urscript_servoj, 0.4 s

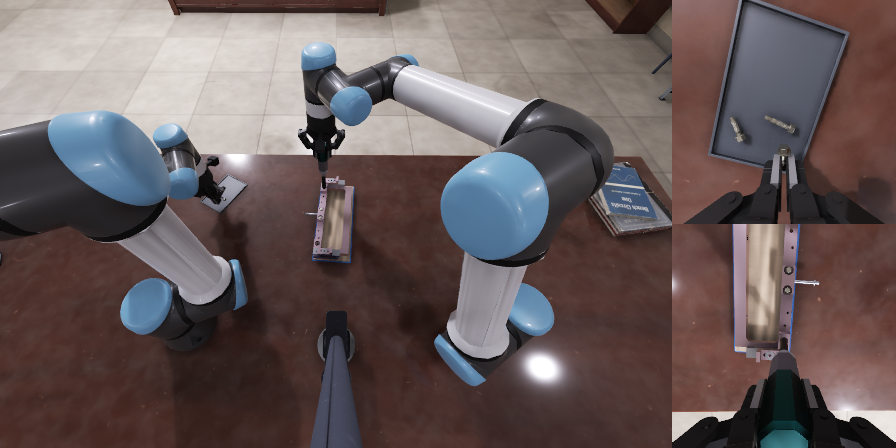R joints 33 22 83 105 89 33, 517 46 217, -1 1 -100, 0 100 1, 29. L joints -21 2 137 139 88 145, 460 419 51, 1 -4 -100, -24 -97 4, 4. Camera -94 0 847, 50 0 -87, 1 -100 0
servoj([0.5832, 0.3850, 1.4418, 1.8251, 1.5581, 0.5816]) # right
rq_move(168) # right
servoj([-0.3613, 0.0401, 2.3880, 2.4220, 1.5367, 2.5356]) # left
rq_move(244) # left

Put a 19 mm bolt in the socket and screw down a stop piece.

servoj([0.5584, 0.3346, 1.3707, 1.7871, 1.4397, 0.5703]) # right
rq_move(198) # right
servoj([-0.3776, -0.0218, 2.3387, 2.1935, 1.3043, 2.0786]) # left
rq_move(255) # left
